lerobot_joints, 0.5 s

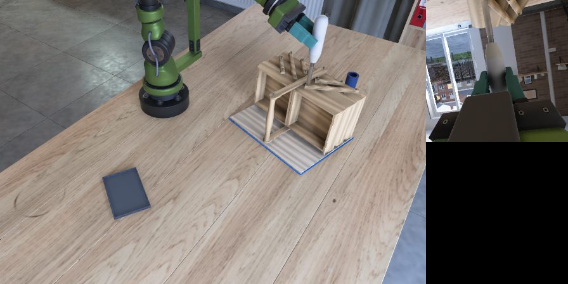R joints -27 -9 3 126 -94 32 -88, 431 133 1078, 90 -1 -43, 2 100 0, 33. Camera 708 -728 1533, -41 59 -69, 82 57 1
{"j1.pos": -26.8, "j2.pos": -8.6, "j3.pos": 3.1, "j4.pos": 125.6, "j5.pos": -94.1, "j6.pos": 31.6, "j7.pos": -87.7, "grip.pos": 35}

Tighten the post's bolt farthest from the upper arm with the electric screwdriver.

{"j1.pos": -24.6, "j2.pos": -18.2, "j3.pos": 2.0, "j4.pos": 129.2, "j5.pos": -84.5, "j6.pos": 39.9, "j7.pos": -100.1, "grip.pos": 0}
